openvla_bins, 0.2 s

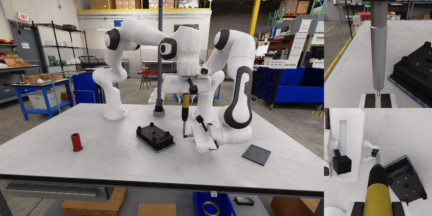R 103 -34 644, 0 94 34, -99 4 -11, 30. L 115 142 703, -99 9 10, 6 -33 94, 6. Camera 487, 1 -94 -34

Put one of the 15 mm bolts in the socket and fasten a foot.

125 118 129 128 128 128 2 128 128 128 128 128 128 27
